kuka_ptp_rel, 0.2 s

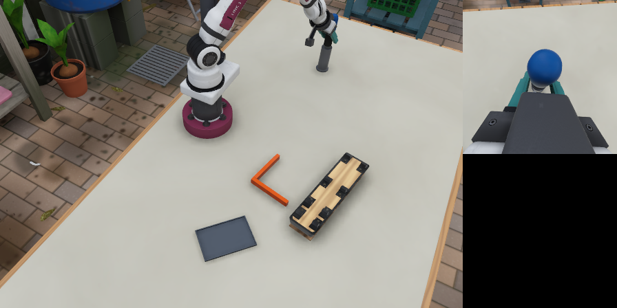R joints -57 32 110 84 15 -108, 242 468 898, 13 62 -77, 98 -22 -1, 37. Camera 539 -804 1764, -31 55 -78, 87 49 1

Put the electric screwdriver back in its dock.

PTP_REL {A1 0.05, A2 0.02, A3 0.04, A4 0.17, A5 0.03, A6 -0.24}
GRIP(55.0)
